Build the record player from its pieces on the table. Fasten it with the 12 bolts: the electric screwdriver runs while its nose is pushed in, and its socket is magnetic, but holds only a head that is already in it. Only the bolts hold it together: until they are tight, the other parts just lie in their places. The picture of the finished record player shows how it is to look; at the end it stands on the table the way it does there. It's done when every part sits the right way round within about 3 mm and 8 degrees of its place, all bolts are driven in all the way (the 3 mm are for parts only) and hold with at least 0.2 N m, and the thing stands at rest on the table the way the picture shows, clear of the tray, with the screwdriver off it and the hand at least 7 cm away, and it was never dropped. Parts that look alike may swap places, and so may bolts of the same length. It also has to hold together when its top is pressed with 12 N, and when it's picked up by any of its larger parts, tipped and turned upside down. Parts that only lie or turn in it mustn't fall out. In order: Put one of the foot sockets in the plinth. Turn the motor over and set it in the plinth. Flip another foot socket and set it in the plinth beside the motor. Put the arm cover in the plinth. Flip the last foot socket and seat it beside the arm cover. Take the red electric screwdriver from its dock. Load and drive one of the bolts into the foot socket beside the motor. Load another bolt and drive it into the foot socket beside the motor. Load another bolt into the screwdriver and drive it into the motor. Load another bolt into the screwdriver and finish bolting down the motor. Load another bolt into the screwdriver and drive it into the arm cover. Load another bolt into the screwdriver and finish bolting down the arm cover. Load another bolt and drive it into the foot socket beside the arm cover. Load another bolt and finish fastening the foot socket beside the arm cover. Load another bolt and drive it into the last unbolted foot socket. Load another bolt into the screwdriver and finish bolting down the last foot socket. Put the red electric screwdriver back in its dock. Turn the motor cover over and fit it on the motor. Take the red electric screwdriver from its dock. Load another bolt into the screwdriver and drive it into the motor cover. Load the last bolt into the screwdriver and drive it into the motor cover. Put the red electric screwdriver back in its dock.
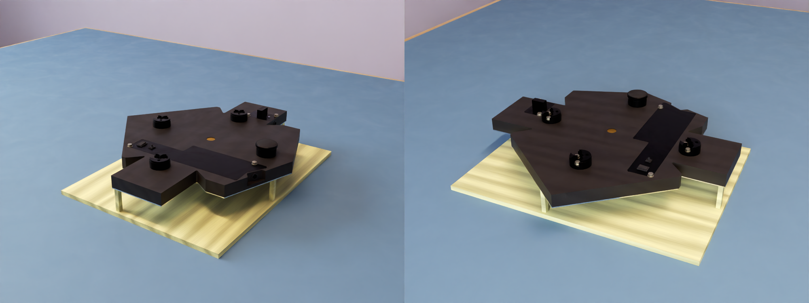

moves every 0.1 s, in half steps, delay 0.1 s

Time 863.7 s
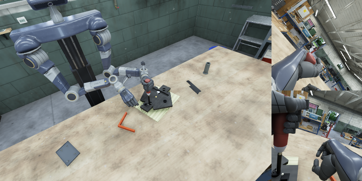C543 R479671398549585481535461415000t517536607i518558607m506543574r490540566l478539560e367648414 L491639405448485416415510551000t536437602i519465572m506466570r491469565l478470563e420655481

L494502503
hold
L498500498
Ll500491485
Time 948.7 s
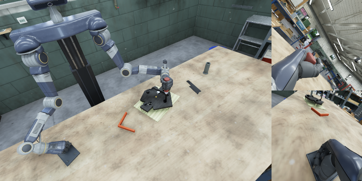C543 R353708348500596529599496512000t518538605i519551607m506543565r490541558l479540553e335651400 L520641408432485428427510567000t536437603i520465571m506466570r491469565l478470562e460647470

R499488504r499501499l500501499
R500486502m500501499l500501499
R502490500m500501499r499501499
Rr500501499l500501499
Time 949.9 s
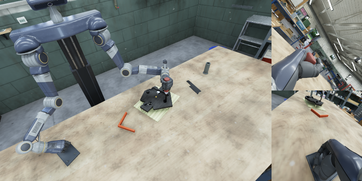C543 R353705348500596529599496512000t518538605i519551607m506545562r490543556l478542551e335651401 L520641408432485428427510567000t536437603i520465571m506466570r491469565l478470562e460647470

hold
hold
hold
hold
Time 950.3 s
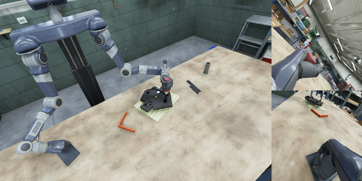C543 R353705348500596529599496512000t518538605i519551607m506545562r490543556l478542551e335651401 L520641408432485428427510567000t536437603i520465571m506466570r491469565l478470562e460647470

hold
hold
Lm499487489
hold
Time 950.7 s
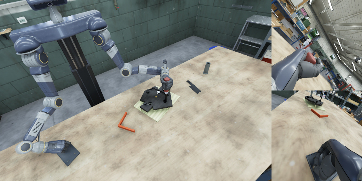C543 R353705348500596529599496512000t518538605i519551607m506545562r490543556l478542551e335651401 L520641408432485428427510567000t536437603i520465571m506466570r491469565l478470562e460647470

hold
hold
hold
hold
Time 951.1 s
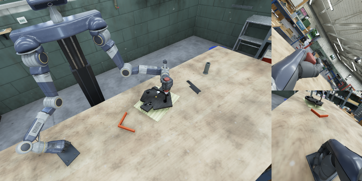C543 R353705348500596529599496512000t518538605i519551607m506545562r490543556l478542551e335651401 L520641408432485428427510567000t536437603i520465571m505466570r491469565l478470562e460647470

hold
Lm500487489
hold
Ll500491483
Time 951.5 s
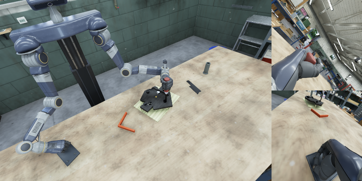C543 R353705348500596529599496512000t518538605i519551607m506545562r490543556l478542551e335651401 L520641408432485428427510567000t536437603i520465571m505466570r491469565l478470562e460647470

hold
Lr499487489
Ll500491484
hold
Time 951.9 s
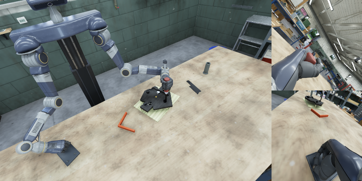C543 R353705348500596529599496512000t518538605i519551607m506545562r490543556l478542551e335651401 L520641408432485428427510567000t536437603i520465571m505466570r491469565l478470562e460647470

hold
hold
hold
Rt500505498
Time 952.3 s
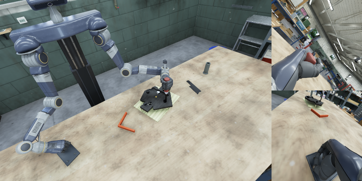C543 R353705348500596529599496512000t518538605i519551607m506545562r490543556l478542551e335651401 L520641408432485428427510567000t536437603i520465571m505466570r491469565l478470562e460647470

hold
hold
hold
hold
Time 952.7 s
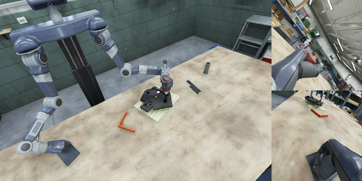C543 R353705348500596529599496512000t518538606i519551608m506545562r490543556l478542551e335651401 L520641408432485428427510567000t536437603i520465571m505466570r491469565l478470562e460647470

hold
hold
hold
hold
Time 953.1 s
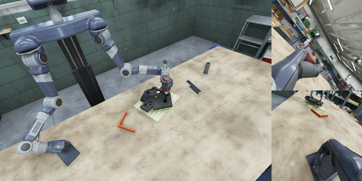C543 R353705348500596529599496512000t518538606i519551608m506545562r490543556l478542551e335651401 L520641408432485428427510567000t536437603i520465571m505466570r491469565l478470562e460647470

Ll501491484
hold
hold
hold
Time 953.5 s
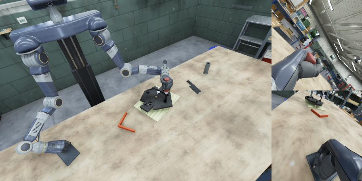C543 R353705348500596529599496512000t518538606i519551608m506545562r490543556l478542551e335651401 L520641408432485428427510567000t536437603i520465571m505466570r491469565l479470562e460647470

hold
Lr498487489
hold
hold
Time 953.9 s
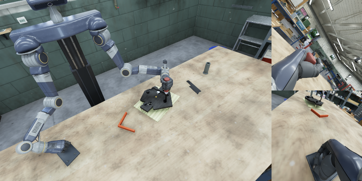C543 R353705348500596529599496512000t518538606i519551608m506545562r490543556l478542551e335651401 L520641408432485428427510567000t536437603i520465571m505466570r491469565l479470562e460647470

hold
hold
Ll500491485
hold
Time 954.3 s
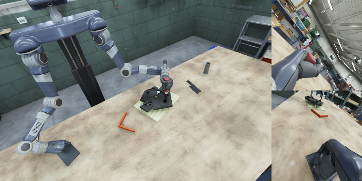C543 R353705348500596529599496512000t518538606i519551608m506545562r490543556l478542551e335651401 L520641408432485428427510567000t536437603i520465571m505466570r491469565l479470562e460647470

hold
hold
Ri501497498 Li501491485
hold
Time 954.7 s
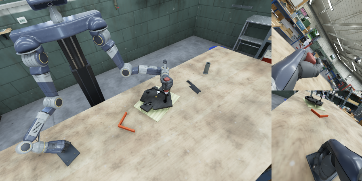C543 R353705348500596529599496512000t518538606i519551608m506545562r490543556l478542551e335651401 L520641408432485428427510567000t536437603i520465571m505466570r491469565l478470562e460647470

hold
hold
Rt501504497i500496498
hold
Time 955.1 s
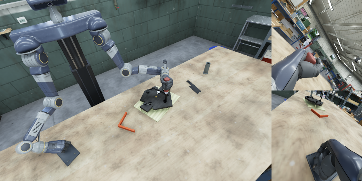C543 R353705348500596529599496512000t517539606i520551608m506545562r490543556l478542551e335651401 L520641408432485428427510567000t536437603i519465571m505466570r491469565l478470562e460647470

hold
hold
hold
hold
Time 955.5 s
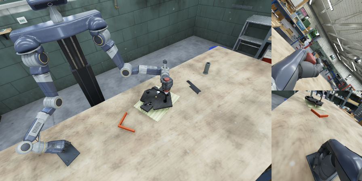C543 R353705348500596529599496512000t517538605i519551608m506545562r490543556l478542551e335651401 L520641408432485428427510567000t536437603i519465571m505466570r491469565l478470562e460647470

hold
hold
hold
hold
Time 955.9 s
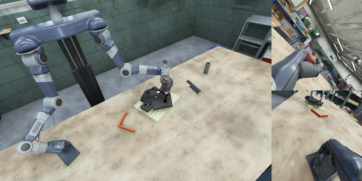C543 R353705348500596529599496512000t517538605i519551608m506545562r490543556l478542551e335651401 L520641408432485428427510567000t536437603i519465571m505466570r491469565l478470562e460647470

hold
hold
R500498502 Lr499487489
R500488502
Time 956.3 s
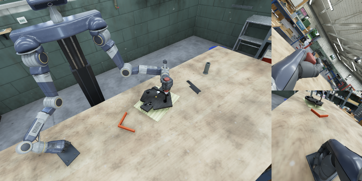C543 R353705348500596529599496512000t517538605i519551608m506545562r490543556l478542551e335651401 L520641408432485428427510567000t536437603i519465571m505466570r491469565l478470562e460647470

R503476504502502500500 L498504500499500504500
R508460501508508501500 L498494500
R514448498514516502500 L496482501500500502500
R524442496523526505500 L491468495499502504500l500491485
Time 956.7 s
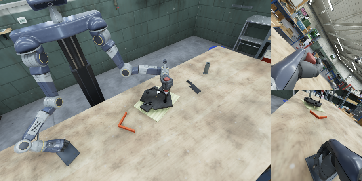C543 R355699348501594533600496508000t517538605i519551608m506545562r490543556l478542551e336651400 L520640408432485428427509567000t536437603i519465571m505466570r491469565l478470562e459647470

R532438497531534506500 L484448488497502507500
R540438494537540505500 L468450476496504511500
R547442491539542506500 L459458466490506516500
R558456494539540506500 L444468450487508520500
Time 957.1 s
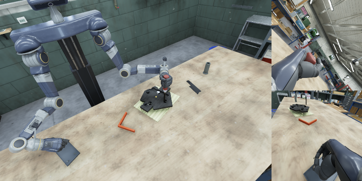C543 R363685348509584553598502480000t517538605i519551608m506545562r490543556l478542551e339650397 L516631404431478431428507569000t536437603i519465571m505466570r491469565l478470562e454649468

R568470494535538505500 L434474439487508524500
R579482499529534504500 L432476435486510526500
R587492503525528502500 L434476435486510526500
R593500502523526503500 L432478435486510526500
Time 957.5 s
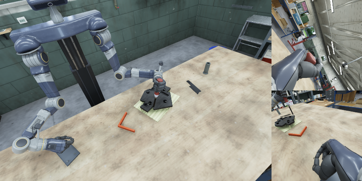C543 R380679347522569569589514457000t518538605i519551608m506545562r490543556l478542551e344649397 L502625390433458439432501574000t536437603i519465571m505466570r491469565l478470562e444652467

R597502500521526503500 L430480436486510526500i502491484
R597502498521524503500 L430480436486510526500
R594502496521524503500 L430480436486508526500
R592502496521524503500 L428482438485508524500
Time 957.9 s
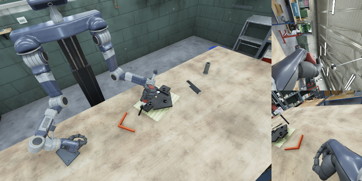C543 R402679347534558574580524445000t518538605i519551608m506545562r490543556l478542551e350649398 L487620376439438450438497579000t536437603i520465571m505466570r491469565l478470562e437654467

R592500496521524503500 L426484440487510524500
R584498496519522503500i501497499 L433486445489510524500
R574498497514520502500 L445488456489508522500r498487489
R554500498510516502500 L459488470492504515500
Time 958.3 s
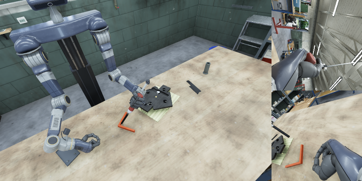C543 R422678346545547576569536437000t518538605i519551608m506545562r490543556l478542551e356647396 L473617363449424461445494583000t536437603i520465571m505466570r491469565l478470562e434654465

R533500501506510501500 L473490482495502509500
R514498502 L485492492
R504498501500502500500i500497498
L498496502500500500500
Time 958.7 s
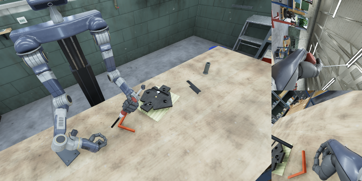C543 R429678346549544575565539435000t518538605i520551608m506545562r490543556l478542551e357646396 L468615359453419464447494584000t536437603i520465571m505466570r491469565l478470562e433653464

Lm500487489
hold
hold
hold
hold
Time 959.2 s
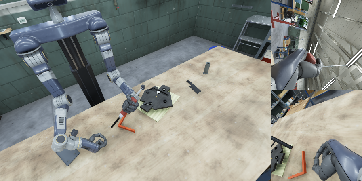C543 R429678345549544575565539435000t518538605i519551608m506545562r490543556l478542551e357646396 L468615359453419464447493584000t536437603i520465571m506466570r491469565l478470562e433653464

hold
Li501491485
hold
hold
hold
hold
Rt501505497 Lr499487489
hold
hold
hold
hold
hold
Ll500491484
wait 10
R503492506502500500500
R509484509504500501500
R522472513506498501500
R533464517507498503500
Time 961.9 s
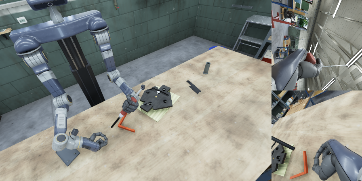C543 R431675347549542577565541436000t518538605i519551608m506545562r490543556l478542551e358646396 L468615359453419464447493584000t536437603i520465571m506466570r491469565l478470562e433653464

R537462521508498503500
R535462519508498503500
R527470516506498501500 Lr498487489
R518478512
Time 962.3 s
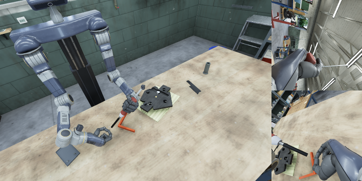C543 R439668351547539580565546439000t518538605i519551608m506545562r490543556l478542551e362644395 L468615359453419464447493584000t536437603i520465571m506466570r491469565l478470562e433653464

R511486508502500500500
R505490505
hold
hold
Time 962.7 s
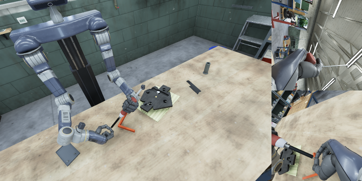C543 R441666351547538580565547440000t518538605i519551608m506545562r490543556l478542551e362644395 L468615359453419464447493584000t536437603i520465571m506466570r491469565l478470562e433653464

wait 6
Ll501491484
hold
hold
hold
hold
hold
Lr499487490l500491484
Li502491484
hold
hold
hold
hold
hold
Lr499487489
hold
hold
hold
R500498502 Li501491484
R503498504
R503498504 Lr498487489
hold
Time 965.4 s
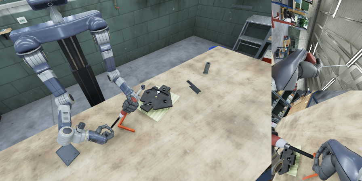C543 R441666352547538580565547440000t518538605i519551608m506545562r490543556l478542551e363644395 L468615359453419464447493584000t536437603i520465571m506466570r491469565l478470562e433653464

hold
hold
R498498502
hold
hold
hold
hold
hold
hold
hold
hold
Li501491485
hold
hold
hold
R500498502
Lr499487490
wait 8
Lr498487489
hold
hold
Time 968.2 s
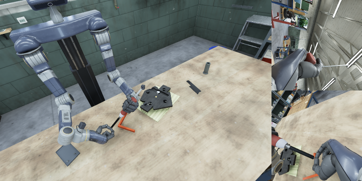C543 R441665352547538580565547440000t518538605i519551608m506545562r490543556l478542551e363644395 L468615359453419464447493584000t536437603i520465571m506466570r491469565l478470562e433653464

Li502491485
hold
hold
hold
hold
R496498503
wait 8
Li501491485
hold
Lr499487489
hold
hold
hold
hold
hold
hold
R500500500 Lm499487489
hold
hold
hold
hold
hold
R498498502
Lm500487489
hold
hold
hold
Lr498487490
hold
hold
hold
hold
hold
R503496504
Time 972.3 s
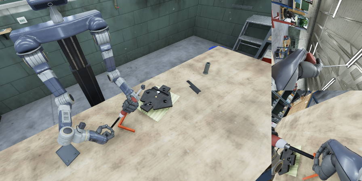C543 R441666351547538580565547440000t518538605i519551608m506545562r490543556l478542551e363644395 L468615359453419464447493584000t536437603i520465571m505466570r491469565l478470562e433653464

R503494504
R503494504
Lr499487489
hold
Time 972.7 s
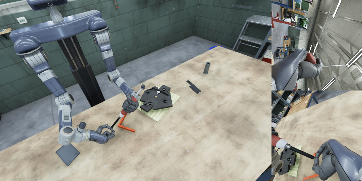C543 R442665352547538580565547440000t518538605i519551608m506545562r490543556l478542551e363644395 L469615360453419464447494584000t536437603i520465571m505466570r491469565l478470562e433653464

Lm500487489
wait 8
R498498502
R496498501
R496500501
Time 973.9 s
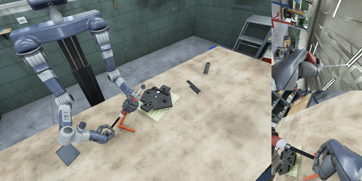C543 R442665352547538580565547440000t518538605i519551608m506545562r490543556l478542551e363644395 L468615359453420464447494584000t536437603i520465571m505466570r491469565l478470562e433653464

R496502501 L496498503498500502500
R494502501 L498496502
R494502501
hold
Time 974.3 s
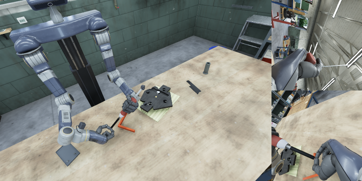C543 R441665351547538580565547440000t518538605i519551608m506545562r490543556l478542551e363644395 L468615359453419465447494585000t536437603i520465571m505466570r491469565l478470562e433653463

hold
hold
hold
hold
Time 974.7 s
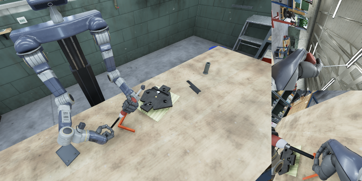C543 R441666351547538580565547440000t518538605i519551608m506545562r490543556l478542551e363644395 L468615359453419465447494584000t536437603i520465571m505466570r491469565l478470562e433653463

hold
Lm500487490
hold
hold
hold
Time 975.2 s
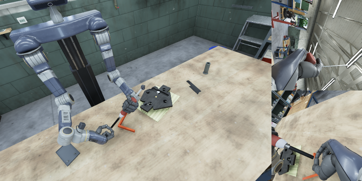C543 R441666351547538580565547440000t518538605i519551608m506545562r490543556l478542551e363644395 L468615359453419465447494584000t536437603i520465571m506466570r491469565l478470562e433653464

hold
hold
Lm500487489
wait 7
R498500502497502496500 Lr498487489
R498500502497506492500
R496502503496512486500
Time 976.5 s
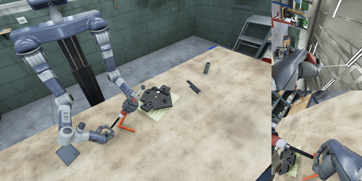C543 R441666351548538579565545439000t518538605i519551608m506545562r490543556l478542551e362645396 L468615359453419465447494584000t536437603i520465571m506466570r491469565l478470562e433653464

R496502503495516481500
R496502503493518479500
R496502503493516479500
R496502503495512482500
